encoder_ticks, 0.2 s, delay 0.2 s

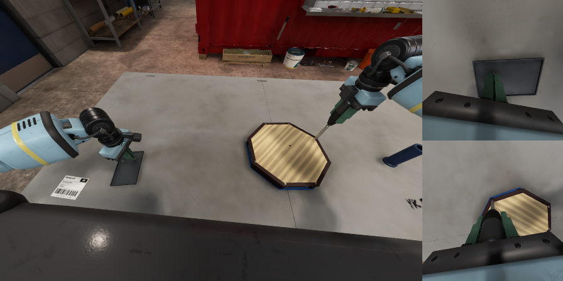R joints 107 49 -70 70 -101 99 -72, 598 -420 177, 0 -1 -100, -100 0 0, 36. L joints 82 66 -73 109 -107 80 -55, 444 361 24, 0 -2 -100, -99 12 0, 2. Torso joints 403. Base. Head 5 54. Camera 187 7 538, 59 5 -81, 9 -100 0
3261,2608,1255,2843,893,3176,1231,36,2985,2803,1222,3287,834,2960,1422,2,403,0,0,2048,2104,2663

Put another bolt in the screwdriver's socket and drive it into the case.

3281,2610,1264,2860,903,3204,1247,0,2985,2801,1283,3306,975,2914,1421,0,403,0,0,2048,2104,2663
